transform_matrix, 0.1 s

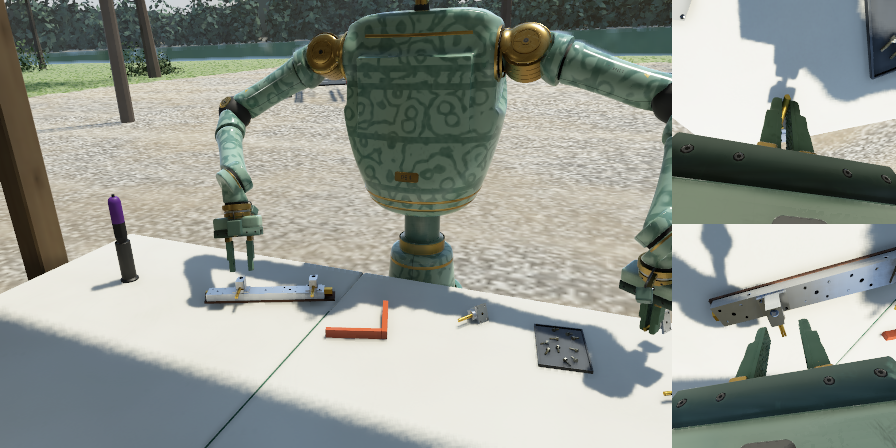R 380 -342 89, 28 17 -95, -40 92 5, 34. L 273 532 59, -20 6 -98, -52 -85 6, 7. Base. Camera 1300 366 618, -84 -41 -35, -42 91 -4
right matrix: -0.875 -0.397 0.276 0.380 -0.361 0.916 0.173 -0.342 -0.322 0.052 -0.945 0.089; gripper: 0.034
left matrix: 0.829 -0.521 -0.203 0.273 -0.521 -0.852 0.056 0.532 -0.202 0.059 -0.978 0.059; gripper: 0.007
base: 0.000 0.000 0.000

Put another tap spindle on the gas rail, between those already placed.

right matrix: -0.904 -0.385 0.183 0.382 -0.333 0.906 0.261 -0.315 -0.266 0.175 -0.948 0.128; gripper: 0.038
left matrix: 0.860 -0.469 -0.200 0.284 -0.489 -0.870 -0.060 0.482 -0.145 0.149 -0.978 0.074; gripper: 0.000
